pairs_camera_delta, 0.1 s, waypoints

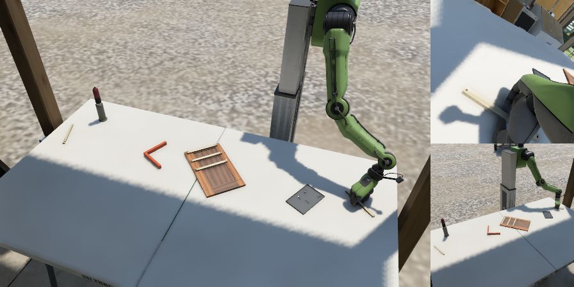R 611 258 1539, 3 76 65, -89 32 -33, 8, tips 17 30 107, 18 63 108, 6 43 74, -10 40 66. Base. Camera 1197, -1 -76 -65

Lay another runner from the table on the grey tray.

position x=+0 y=+0 z=+1 rotation rx=-0.2 ry=-0.2 rz=+0.2 grip=-7 thumb thumb_x=+0 thumb_y=+5 thumb_z=+0 index index_x=+0 index_y=-6 index_z=+0 middle middle_x=+0 middle_y=+0 middle_z=-1 ring ring_x=+0 ring_y=+0 ring_z=-1 | base forward=+0 left=+0 turn_left=-0.1
